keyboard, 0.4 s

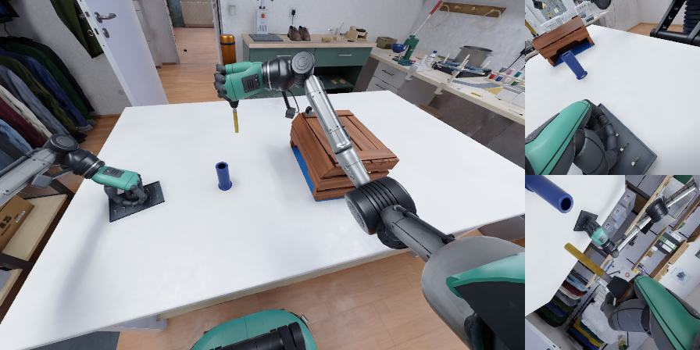R -108 188 501, -69 15 71, -69 16 -71, 0, tips 35 63 103, 20 37 68, 6 36 68, -9 32 64, -22 30 62. L -377 484 297, 4 97 -22, -99 0 -17, 0, tips 18 -39 106, 19 -52 107, 7 -44 64, -10 -42 58, -21 -41 52. Base. Head -14 37. Camera 1244, 3 74 68, 100 -4 0

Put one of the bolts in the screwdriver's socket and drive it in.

L> d9 r27 w9 k1 q3 l4
